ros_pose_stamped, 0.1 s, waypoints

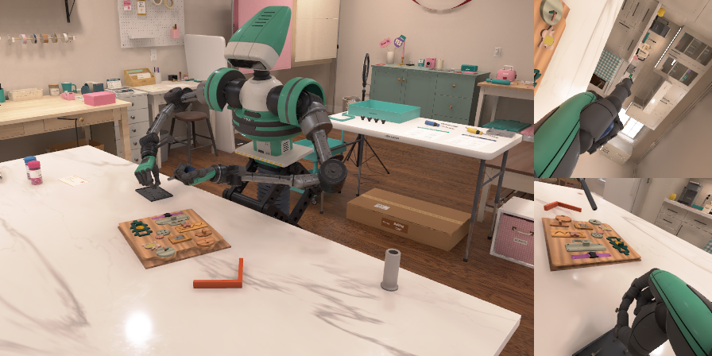R 429 -205 49, -3 41 -91, 87 47 18, 0, tips 18 39 106, 20 52 108, 7 44 65, -10 42 58, -21 41 53. L 551 108 268, 55 -40 73, -82 -8 56, 0, tips 66 -95 79, 21 -40 77, 5 -39 77, -11 -36 74, -29 -45 75. Base. Camera 1405 1267 713, -70 -63 -34, -68 74 2
right_pose: {position: {x: 0.4286, y: -0.2045, z: 0.0493}, orientation: {x: -0.486, y: -0.848, z: -0.177, w: 0.118}}
right_gripper: {position: 0.0000}
right_thumb: {thumb_x: 0.0179, thumb_y: 0.0391, thumb_z: 0.1057}
right_index: {index_x: 0.0197, index_y: 0.0517, index_z: 0.1076}
right_middle: {middle_x: 0.0067, middle_y: 0.0444, middle_z: 0.0651}
right_ring: {ring_x: -0.0097, ring_y: 0.0418, ring_z: 0.0583}
right_little: {little_x: -0.0212, little_y: 0.0411, little_z: 0.0526}
left_pose: {position: {x: 0.5508, y: 0.1079, z: 0.2682}, orientation: {x: 0.360, y: 0.062, z: 0.642, w: 0.674}}
left_gripper: {position: 0.0000}
left_thumb: {thumb_x: 0.0658, thumb_y: -0.0949, thumb_z: 0.0794}
left_index: {index_x: 0.0215, index_y: -0.0404, index_z: 0.0774}
left_middle: {middle_x: 0.0047, middle_y: -0.0394, middle_z: 0.0767}
left_ring: {ring_x: -0.0113, ring_y: -0.0361, ring_z: 0.0737}
left_little: {little_x: -0.0287, little_y: -0.0451, little_z: 0.0750}
base: {forward: 0.0000, left: 0.0000, turn_left: 0.000}

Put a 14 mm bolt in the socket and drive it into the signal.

right_pose: {position: {x: 0.4543, y: -0.1640, z: 0.0611}, orientation: {x: -0.567, y: -0.765, z: -0.250, w: 0.175}}
right_thumb: {thumb_x: 0.0179, thumb_y: 0.0420, thumb_z: 0.1045}
right_index: {index_x: 0.0192, index_y: 0.0497, index_z: 0.1063}
right_middle: {middle_x: 0.0066, middle_y: 0.0434, middle_z: 0.0664}
right_ring: {ring_x: -0.0097, ring_y: 0.0415, ring_z: 0.0584}
right_little: {little_x: -0.0208, little_y: 0.0407, little_z: 0.0531}
left_pose: {position: {x: 0.5507, y: 0.1077, z: 0.2696}, orientation: {x: 0.359, y: 0.064, z: 0.642, w: 0.675}}
left_thumb: {thumb_x: 0.0644, thumb_y: -0.0952, thumb_z: 0.0797}
left_index: {index_x: 0.0215, index_y: -0.0408, index_z: 0.0717}
left_middle: {middle_x: 0.0047, middle_y: -0.0411, middle_z: 0.0705}
left_ring: {ring_x: -0.0113, ring_y: -0.0371, ring_z: 0.0698}
left_little: {little_x: -0.0287, little_y: -0.0446, little_z: 0.0733}
